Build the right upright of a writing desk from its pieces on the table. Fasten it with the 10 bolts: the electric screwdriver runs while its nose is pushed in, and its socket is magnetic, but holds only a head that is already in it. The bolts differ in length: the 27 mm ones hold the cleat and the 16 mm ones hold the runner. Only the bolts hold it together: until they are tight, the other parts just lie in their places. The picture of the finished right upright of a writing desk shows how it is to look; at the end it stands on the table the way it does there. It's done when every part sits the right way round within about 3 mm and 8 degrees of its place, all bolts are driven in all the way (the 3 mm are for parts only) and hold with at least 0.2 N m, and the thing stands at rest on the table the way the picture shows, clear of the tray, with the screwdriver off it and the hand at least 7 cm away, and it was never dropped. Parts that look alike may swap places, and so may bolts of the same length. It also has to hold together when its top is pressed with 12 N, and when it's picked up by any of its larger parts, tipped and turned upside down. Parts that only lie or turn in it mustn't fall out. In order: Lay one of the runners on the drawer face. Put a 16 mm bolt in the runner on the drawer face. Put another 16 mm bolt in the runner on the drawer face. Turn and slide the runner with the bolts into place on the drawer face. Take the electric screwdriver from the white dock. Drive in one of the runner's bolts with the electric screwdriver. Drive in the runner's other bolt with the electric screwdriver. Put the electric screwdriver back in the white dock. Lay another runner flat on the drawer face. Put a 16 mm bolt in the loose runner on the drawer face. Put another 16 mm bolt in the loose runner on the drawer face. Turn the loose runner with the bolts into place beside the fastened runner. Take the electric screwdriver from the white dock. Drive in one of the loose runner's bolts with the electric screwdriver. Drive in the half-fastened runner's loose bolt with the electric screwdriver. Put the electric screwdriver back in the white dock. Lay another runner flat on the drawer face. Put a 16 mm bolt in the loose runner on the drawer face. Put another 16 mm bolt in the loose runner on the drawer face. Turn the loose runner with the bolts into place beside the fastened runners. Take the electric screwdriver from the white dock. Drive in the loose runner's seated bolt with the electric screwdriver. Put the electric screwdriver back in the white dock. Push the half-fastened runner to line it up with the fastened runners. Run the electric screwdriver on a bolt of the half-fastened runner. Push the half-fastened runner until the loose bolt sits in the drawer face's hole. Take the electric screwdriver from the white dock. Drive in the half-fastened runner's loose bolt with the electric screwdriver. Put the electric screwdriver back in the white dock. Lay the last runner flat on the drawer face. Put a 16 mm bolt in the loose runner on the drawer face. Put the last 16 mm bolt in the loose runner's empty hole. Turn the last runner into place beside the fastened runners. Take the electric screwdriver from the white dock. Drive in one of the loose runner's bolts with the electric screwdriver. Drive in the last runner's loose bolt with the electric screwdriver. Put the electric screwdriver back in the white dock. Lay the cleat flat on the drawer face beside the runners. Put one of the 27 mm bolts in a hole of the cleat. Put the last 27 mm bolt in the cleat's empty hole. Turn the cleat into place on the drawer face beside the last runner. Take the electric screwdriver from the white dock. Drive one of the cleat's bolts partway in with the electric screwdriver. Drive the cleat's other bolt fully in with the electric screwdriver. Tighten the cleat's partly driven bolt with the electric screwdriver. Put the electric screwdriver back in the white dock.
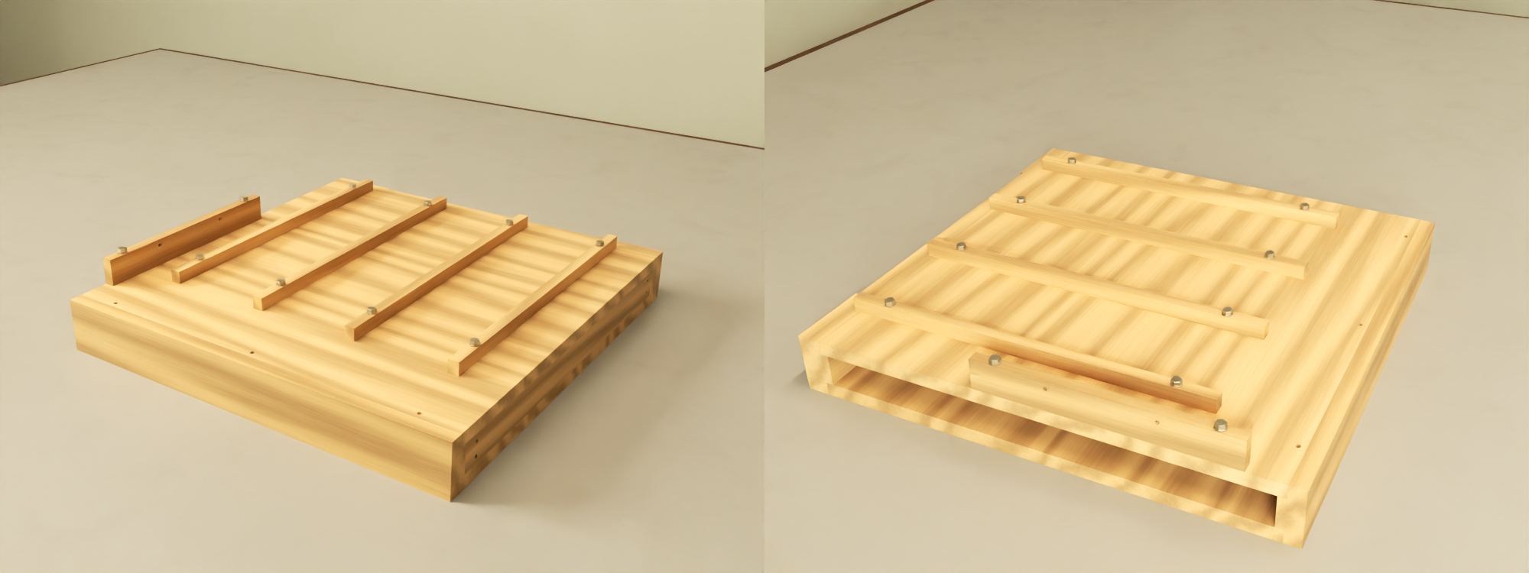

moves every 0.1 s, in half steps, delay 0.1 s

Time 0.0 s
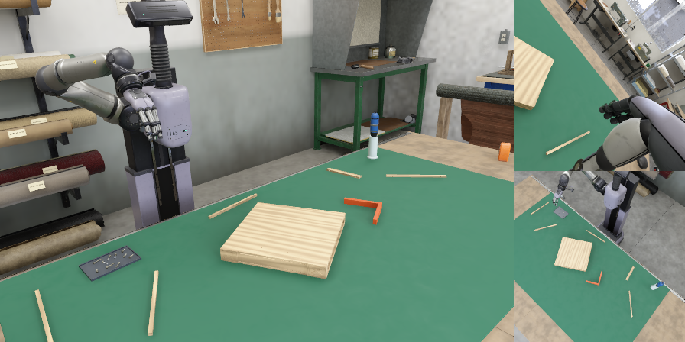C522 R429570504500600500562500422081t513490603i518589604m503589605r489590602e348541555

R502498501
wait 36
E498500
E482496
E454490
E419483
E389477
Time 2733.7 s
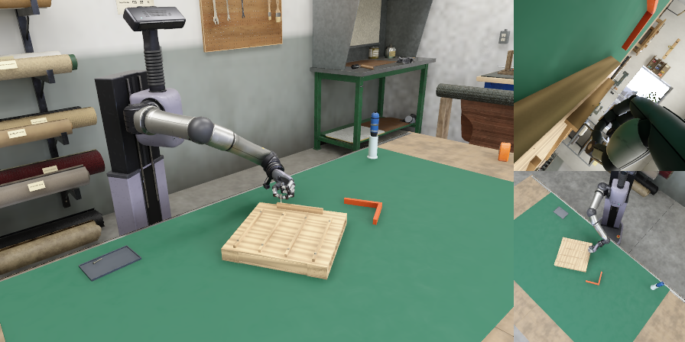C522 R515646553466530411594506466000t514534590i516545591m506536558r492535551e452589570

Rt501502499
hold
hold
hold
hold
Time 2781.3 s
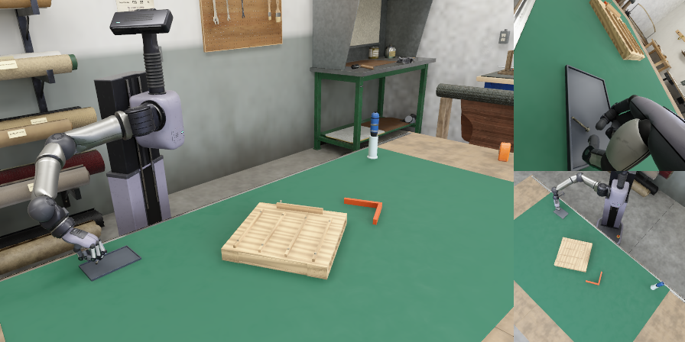C522 R378660493500600500600500498003t514528590i515551591m505536562r492534556e339594560

R510504516500454502500
R508506517500456502500
R507508515500458500500
R505512511500468500500
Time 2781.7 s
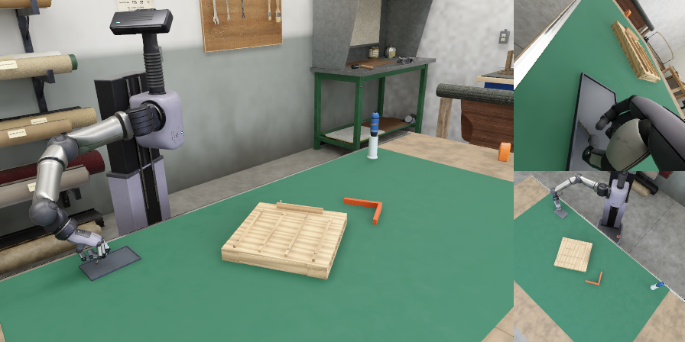C522 R379662496500600500597501522003t514528590i515551591m505536562r492534556e342595557

R504514507
R503512505
R503508503
hold
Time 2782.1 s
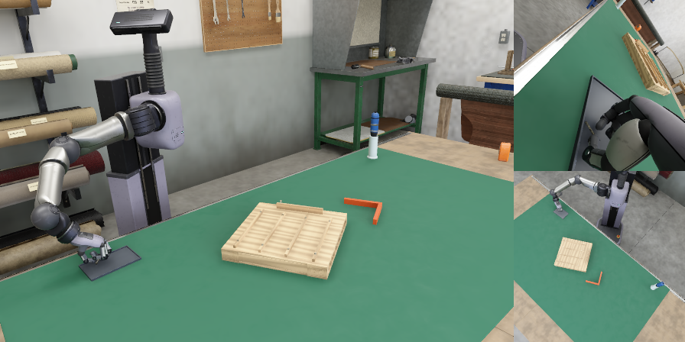C522 R379664497500600500594500533003t514528590i515551591m505536562r492534556e345596554

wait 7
R500500502
hold
R502502500
Rt500502499i500499499
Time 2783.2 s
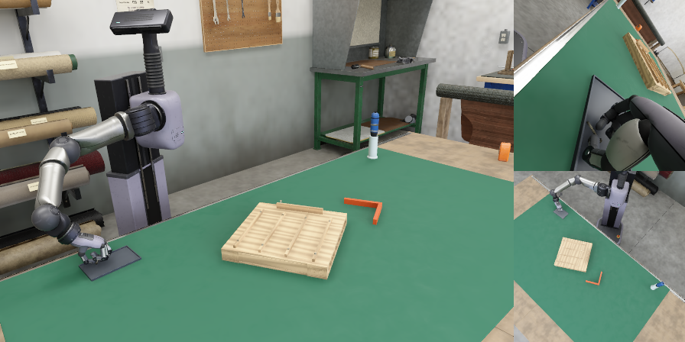C522 R379664497500600500594500533003t514528590i515551591m505536562r492534556e345596554

Rt501505498i501496498m500500499r500500498
R502500502t501506498i501495498m500500497
Rt501506498i501495498r500500497
Rm500500497
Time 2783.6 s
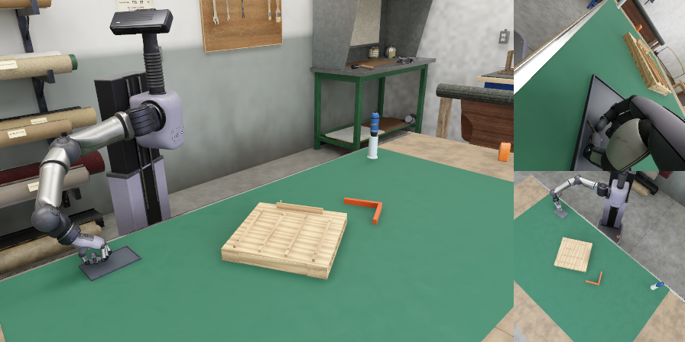C522 R379665496500600500594500533000t515531589i516548590m505536561r492534554e345596554

Rt500503499i500497500m500500497r500500498
R500500502t500503499r500500498
Ri500497499m500500497r500500498
Rt500504498i501496498r500500498
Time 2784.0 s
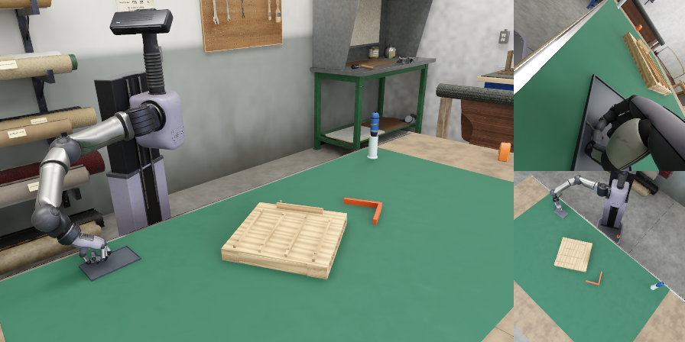C522 R379665497500600500594500533000t515534589i516545590m505536557r492534552e345596554

Rm500500497r500500498
Rr500500498
Rm500501498r500501498
hold
Rm500501499r500501499
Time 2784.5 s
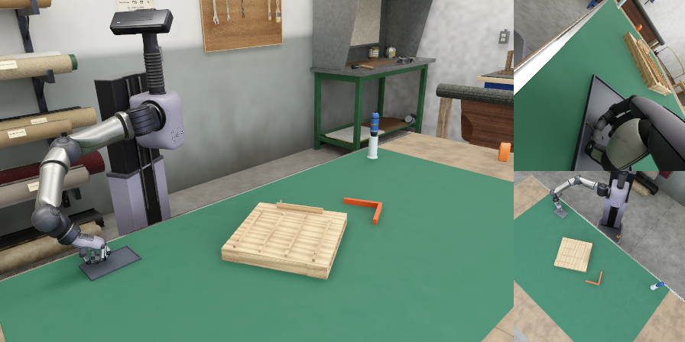C522 R379665497500600500594500533000t515534589i516545590m505537553r492535548e345596554

Rr500501499
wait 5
Re510476490
hold
Rt500504499
hold
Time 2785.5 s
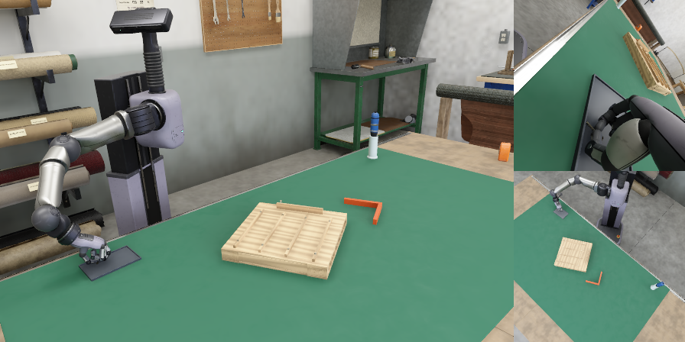C522 R379665497500600500594500533000t515534589i516545590m505537552r492536547e346594553

hold
hold
R502498502
hold
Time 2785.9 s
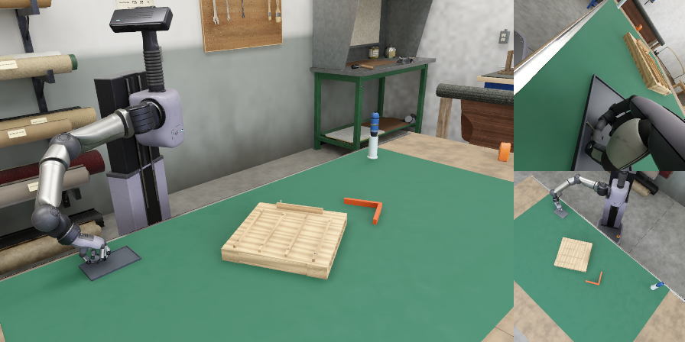C522 R379665497500600500594500533000t515534589i516546590m505537552r492536547e346593553

hold
hold
hold
hold
hold
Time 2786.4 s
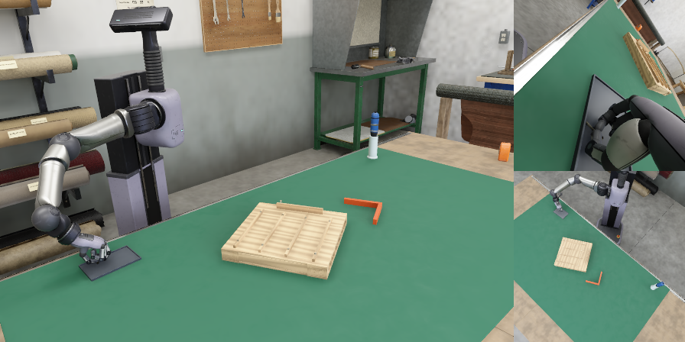C522 R379665497500600500594500533000t515534589i516546590m505537552r492536547e346593553

hold
Re505492495
hold
hold
hold
